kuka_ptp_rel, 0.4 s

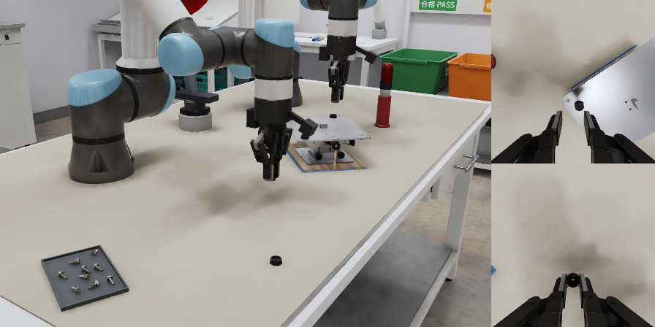R joints -3 3 135 138 90 -3, 452 -305 59, 1 -2 -100, 0 -100 2, 18. L joints 26 4 117 122 90 35, 417 92 143, -1 0 -100, 16 -99 0, 32. Camera 962 -1166 433, -52 78 -34, 83 56 0

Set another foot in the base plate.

R: PTP_REL {A1 10.79, A2 1.43, A3 -8.50, A4 -7.20, A5 0.01, A6 10.79}
R: GRIP(9.8)
L: PTP_REL {A1 -8.26, A2 -7.73, A3 -0.80, A4 -8.62, A5 0.22, A6 -4.33}
L: GRIP(58.7)
